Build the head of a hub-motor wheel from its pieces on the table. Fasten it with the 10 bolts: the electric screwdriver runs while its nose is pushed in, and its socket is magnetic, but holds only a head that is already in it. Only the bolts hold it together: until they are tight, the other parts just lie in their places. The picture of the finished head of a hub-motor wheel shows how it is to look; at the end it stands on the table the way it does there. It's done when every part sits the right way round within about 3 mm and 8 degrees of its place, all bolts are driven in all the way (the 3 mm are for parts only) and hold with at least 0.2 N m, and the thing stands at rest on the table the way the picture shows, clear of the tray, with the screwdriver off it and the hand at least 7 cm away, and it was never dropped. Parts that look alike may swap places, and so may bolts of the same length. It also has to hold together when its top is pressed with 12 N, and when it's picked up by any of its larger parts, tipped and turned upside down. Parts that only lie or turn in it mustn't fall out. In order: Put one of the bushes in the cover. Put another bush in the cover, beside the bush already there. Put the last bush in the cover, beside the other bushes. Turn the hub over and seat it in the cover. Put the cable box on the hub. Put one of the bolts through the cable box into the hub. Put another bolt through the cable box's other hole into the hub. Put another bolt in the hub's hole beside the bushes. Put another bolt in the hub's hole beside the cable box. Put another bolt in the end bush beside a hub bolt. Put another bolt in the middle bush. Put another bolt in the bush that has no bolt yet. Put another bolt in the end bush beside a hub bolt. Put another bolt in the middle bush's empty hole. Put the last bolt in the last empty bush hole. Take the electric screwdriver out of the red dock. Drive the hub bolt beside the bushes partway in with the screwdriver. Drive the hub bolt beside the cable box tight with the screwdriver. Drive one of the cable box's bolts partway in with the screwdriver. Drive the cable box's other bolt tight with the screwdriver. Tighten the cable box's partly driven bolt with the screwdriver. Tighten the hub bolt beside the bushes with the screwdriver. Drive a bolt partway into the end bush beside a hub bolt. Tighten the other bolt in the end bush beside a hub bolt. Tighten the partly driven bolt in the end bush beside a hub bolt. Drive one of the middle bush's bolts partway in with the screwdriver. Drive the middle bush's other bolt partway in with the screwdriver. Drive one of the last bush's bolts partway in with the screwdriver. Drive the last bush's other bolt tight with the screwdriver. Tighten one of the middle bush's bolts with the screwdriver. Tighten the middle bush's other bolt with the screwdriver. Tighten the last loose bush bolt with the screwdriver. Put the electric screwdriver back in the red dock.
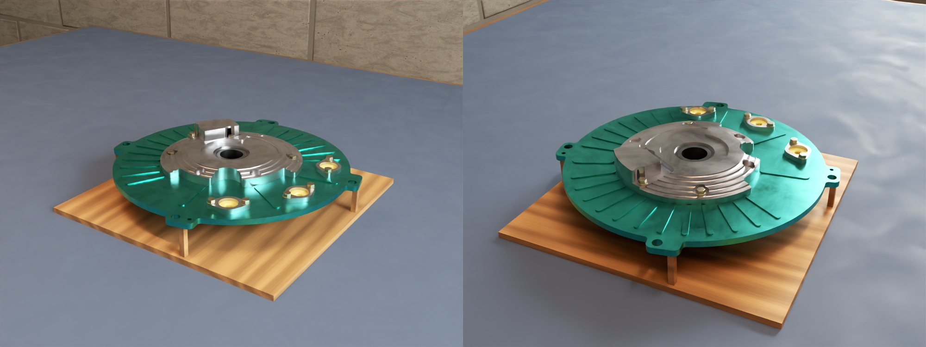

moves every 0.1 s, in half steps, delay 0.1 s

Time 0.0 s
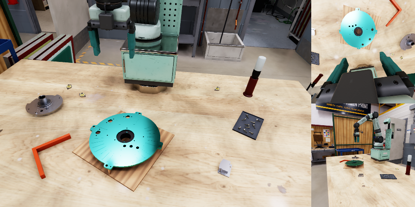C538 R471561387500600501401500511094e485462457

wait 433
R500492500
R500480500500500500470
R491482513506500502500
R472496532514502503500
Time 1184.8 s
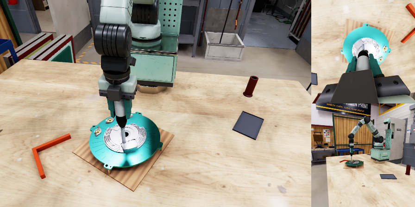C538 R477599362500600500401500513035e484482420

hold
hold
hold
hold
hold
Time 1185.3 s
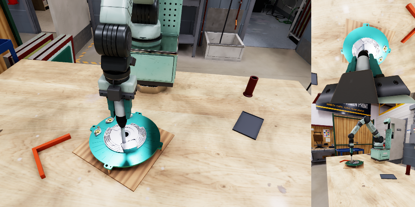C538 R477599362500600500401500513035e484482420

hold
hold
hold
hold
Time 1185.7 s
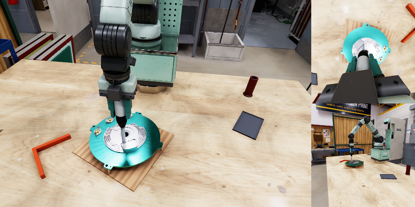C538 R477599362500600500401500513035e484482420

hold
hold
hold
hold
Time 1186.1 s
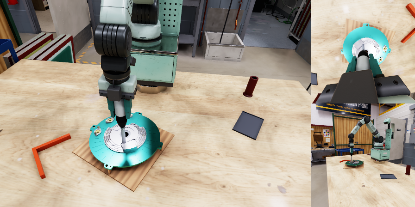C538 R477599362500600500401500513035e484482420

hold
hold
hold
hold
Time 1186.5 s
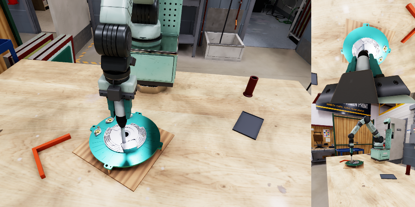C538 R477599362500600500401500513035e484482420

R500502502
R498496504
R500484504
R504470502
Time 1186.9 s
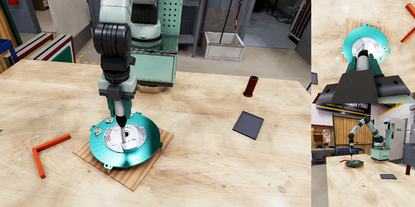C538 R477598362500600499401500513035e484482420

R514464499
R530474492
R539488490
R541496490
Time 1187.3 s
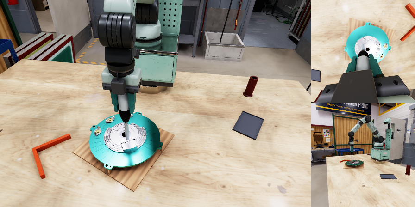C538 R481593362500600501401500513035e485480422

R534500492
R526506494
R516510497
R508510500
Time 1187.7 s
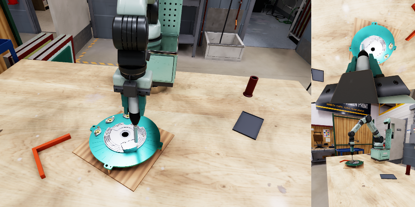C538 R488594360500600501401500513035e489481421

R502506500
hold
hold
hold
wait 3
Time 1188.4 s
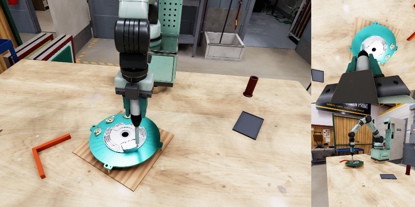C538 R488595360500600501401500513035e489482420

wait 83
R500500500
hold
R500502500
hold
R500500500
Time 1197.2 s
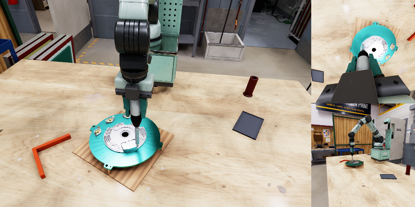C538 R488596360500600501401500513035e489482420

R500500500
R500502500
hold
R500500502
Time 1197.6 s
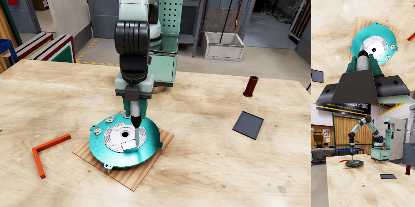C538 R488596360500600501401500513035e489482420

R500500502
R500502502
hold
R498500500
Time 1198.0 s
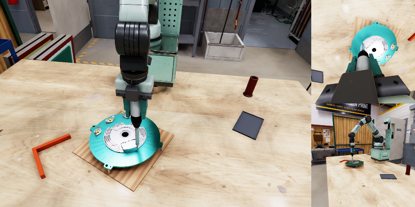C538 R488597360500600501401500513035e489482420

R498500500
R500502502
R500502502
hold
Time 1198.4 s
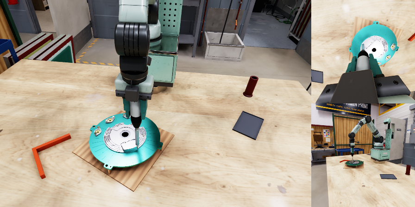C538 R488597360500600501401500513035e489482420

hold
hold
hold
R500500500
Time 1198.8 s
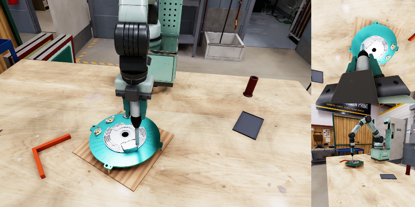C538 R488597360500600501401500513035e489482420

hold
hold
hold
hold
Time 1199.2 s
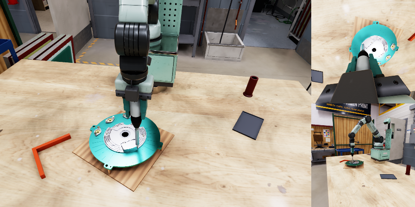C538 R488597360500600501401500513035e489482420

hold
hold
hold
hold
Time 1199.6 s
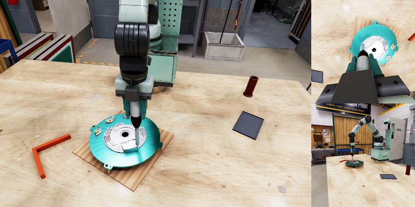C538 R488597360500600501401500513035e489482420

hold
hold
R500502500
R500504500
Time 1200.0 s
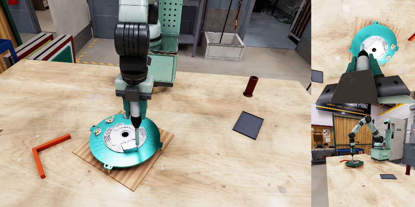C538 R488597360500600501401500513035e489482420

hold
R502504500
R502506500
hold
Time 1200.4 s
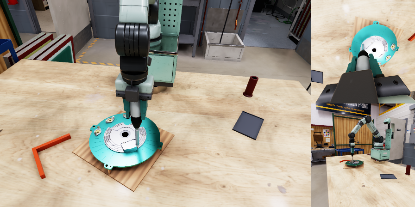C538 R488597360500600501401500513035e489482419

R500504504
hold
R498506504
hold
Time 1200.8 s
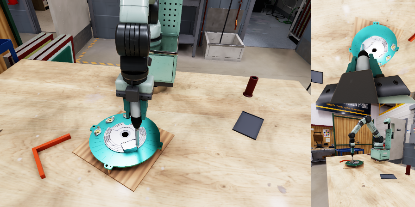C538 R488598360500600500401500513035e490482420

R496506502
hold
R498506500
R500506500
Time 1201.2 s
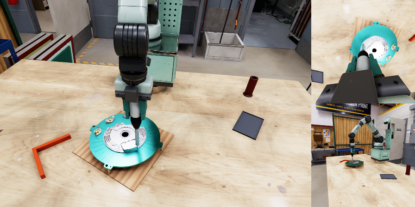C538 R488598360501600500401501513035e489482419

hold
R502506502
R502506504
hold
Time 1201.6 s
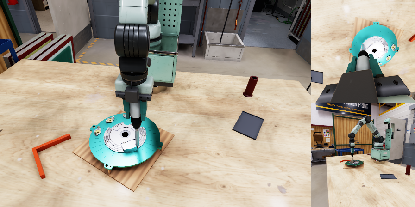C538 R488598360500600500401500513035e489483419

R498506506
hold
R498506504
hold
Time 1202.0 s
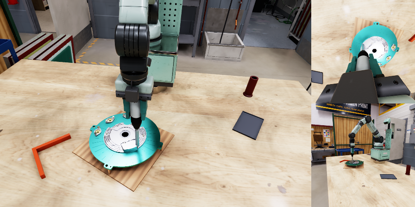C538 R488598360500600499401500513035e489482420

hold
hold
hold
hold
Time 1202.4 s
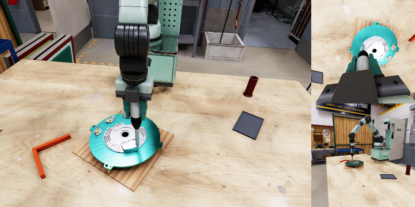C538 R488598360500600500401501513035e489482419

hold
hold
hold
hold
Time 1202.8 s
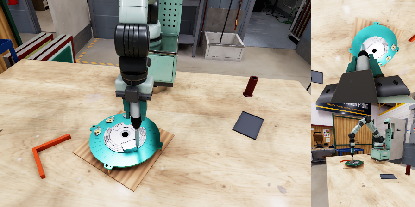C538 R488598360500600500401501513035e489482419

R500504506
hold
R498504508
hold
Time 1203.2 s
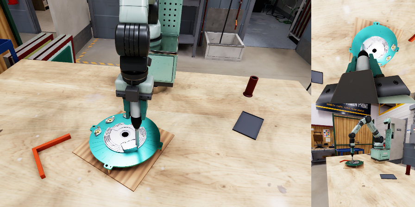C538 R488598360500600499401500513035e489482420

hold
hold
R500504506
hold
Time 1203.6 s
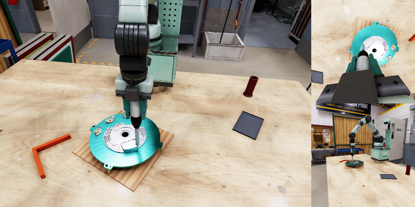C538 R488598360501600499401501513035e489482420

hold
hold
hold
hold
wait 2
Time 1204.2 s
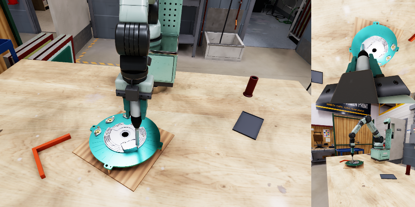C538 R488597361500600499401500513035e489482420

hold
hold
hold
hold
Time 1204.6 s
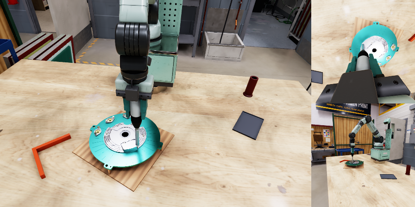C538 R488597361500600499401500513035e489482420

hold
R498504506
R498504508
hold
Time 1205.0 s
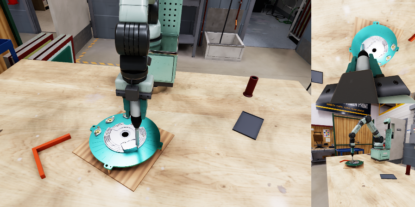C538 R488597361500600499401501513035e489482420

hold
hold
R498504504
hold
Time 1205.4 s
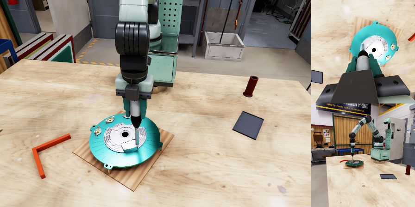C538 R488597361500600499401500513035e489482420

hold
hold
hold
hold
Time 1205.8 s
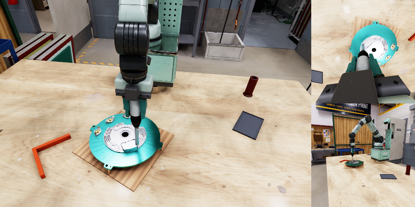C538 R488597361500600499401500513035e489482420

hold
hold
hold
hold
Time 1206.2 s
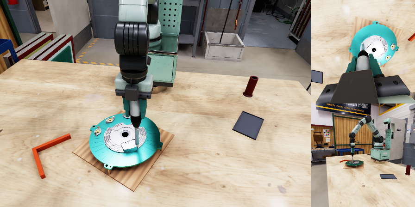C538 R488597361500600499401500513035e489482420

hold
hold
R500504504
hold
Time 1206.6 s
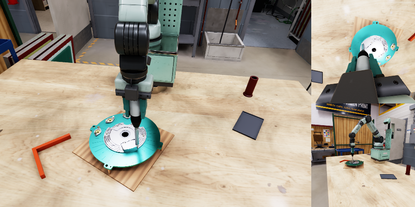C538 R488597361500600500401500513035e489482420

R502504504
hold
hold
hold
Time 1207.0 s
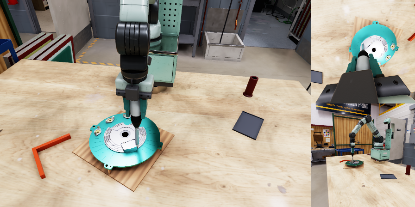C538 R488597361500600500401500513035e490482420

hold
hold
hold
hold
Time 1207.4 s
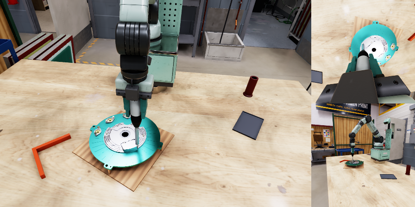C538 R488597361500600500401500513035e489482420

hold
hold
hold
hold
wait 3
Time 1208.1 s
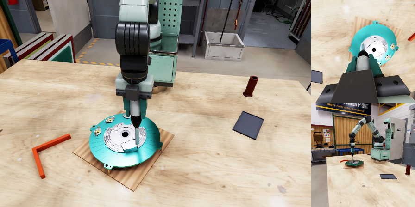C538 R488597361500600500401500513035e489482420

hold
hold
hold
R500506504
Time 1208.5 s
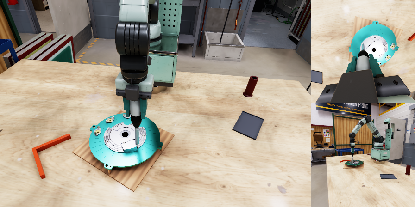C538 R488597361500600500401500513035e489482420

R502508502
R502506504
hold
R500506506
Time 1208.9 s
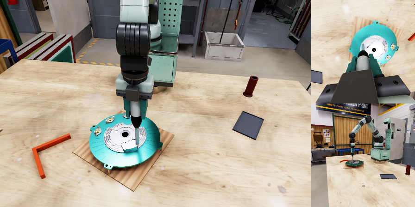C538 R489598361500600500401500513035e490482420

R498508504
hold
R496506504
R496506502
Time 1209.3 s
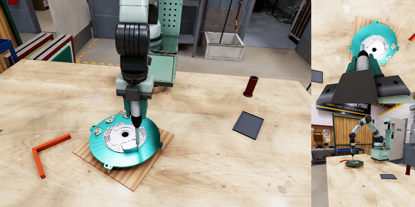C538 R489598361501600500401501513035e489482420

hold
R498506500
hold
R500508504
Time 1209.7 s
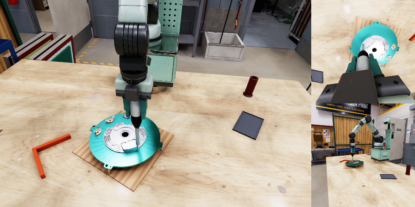C538 R488598361501600499401501513035e489482420

R502508506
R502506506
hold
hold
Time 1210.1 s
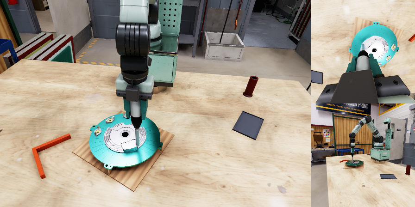C538 R489598361500600499401500513035e490482420

R498508506
hold
hold
hold
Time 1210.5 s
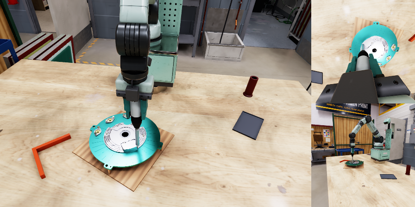C538 R488598361500600499401500513035e489482420

hold
hold
hold
hold
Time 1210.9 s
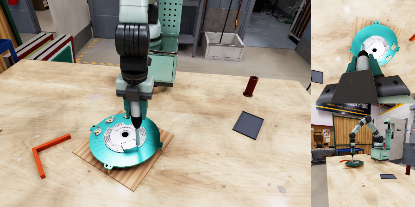C538 R489598361501600499401501513035e489482420

hold
hold
R498504504
hold
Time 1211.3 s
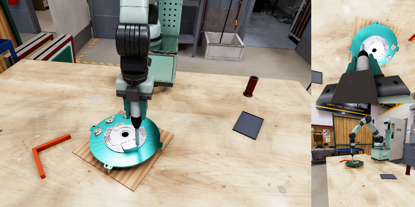C538 R488598361500600499401500513035e489482420

R498502504
R496504506
hold
R498504504
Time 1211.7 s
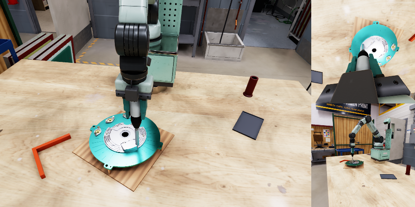C538 R488598361501600499401501513035e489482420

hold
hold
hold
hold
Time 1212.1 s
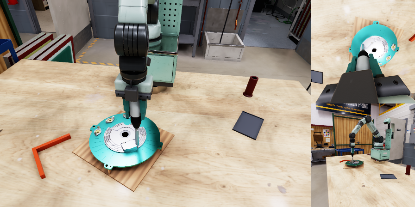C538 R488598361501600499401501513035e489482420

hold
hold
hold
hold
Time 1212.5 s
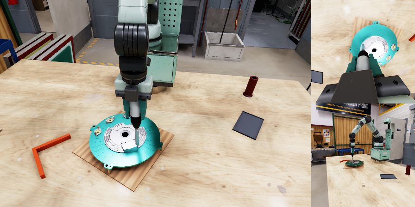C538 R488598361501600499401501513035e489482420

hold
hold
hold
hold
